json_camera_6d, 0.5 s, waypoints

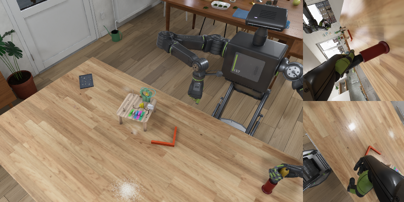R 268 -27 1350, 16 26 95, -24 95 -22, 14, tips 17 27 107, 17 67 108, 6 43 74, -10 40 66, -21 39 59. L 540 366 1023, -71 69 -12, 61 52 -60, 0, tips 55 -100 78, 22 -69 99, 5 -56 92, -12 -50 83, -30 -57 83. Base. Camera 1890, -2 -70 -71
{"right": {"position": [0.268, -0.027, 1.350], "rotation": [0.957, 0.192, -0.218, -0.239, 0.946, -0.218], "gripper": 0.014, "thumb": [0.017, 0.027, 0.107], "index": [0.017, 0.067, 0.108], "middle": [0.006, 0.043, 0.074], "ring": [-0.010, 0.040, 0.066], "little": [-0.021, 0.039, 0.059]}, "left": {"position": [0.540, 0.366, 1.023], "rotation": [0.354, 0.505, 0.788, 0.607, 0.517, -0.604], "gripper": 0.000, "thumb": [0.055, -0.100, 0.078], "index": [0.022, -0.069, 0.099], "middle": [0.005, -0.056, 0.092], "ring": [-0.012, -0.050, 0.083], "little": [-0.030, -0.057, 0.083]}, "base": [0.000, 0.000, 0.000]}

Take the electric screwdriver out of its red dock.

{"right": {"position": [0.268, -0.027, 1.350], "rotation": [0.957, 0.192, -0.217, -0.240, 0.946, -0.218], "gripper": 0.014, "thumb": [0.017, 0.027, 0.107], "index": [0.017, 0.067, 0.108], "middle": [0.006, 0.044, 0.074], "ring": [-0.010, 0.040, 0.067], "little": [-0.021, 0.039, 0.059]}, "left": {"position": [0.543, 0.365, 1.023], "rotation": [0.360, 0.499, 0.789, 0.601, 0.523, -0.605], "gripper": 0.000, "thumb": [0.055, -0.099, 0.077], "index": [0.022, -0.065, 0.096], "middle": [0.005, -0.054, 0.089], "ring": [-0.012, -0.049, 0.080], "little": [-0.030, -0.056, 0.082]}, "base": [0.000, 0.000, 0.000]}
